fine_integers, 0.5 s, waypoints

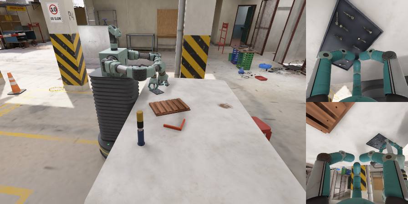R 496 -45 156, 14 51 -85, -72 64 26, 14, tips 0 -15 133, 13 7 133, -13 7 133. L 369 110 17, -1 1 -100, 29 -96 -2, 12, tips 0 14 133, 12 -7 133, -12 -7 132. Base. Camera 585 -1430 702, -13 88 -47, 99 14 0
49603,-4459,15635,-10297,25360,6142,1375,0,-1508,13296,1269,729,13269,-1304,721,13315,36945,11011,1655,-30941,-4528,125,1153,0,1402,13268,1207,-651,13263,-1170,-686,13239,0,0,0

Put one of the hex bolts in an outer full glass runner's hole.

49619,-4482,15627,-10298,25366,6114,1419,0,-1522,13299,1313,776,13306,-1320,721,13310,39332,11274,425,-30930,-427,119,1154,0,1360,13216,1196,-646,13268,-1193,-690,13226,4,-10,0
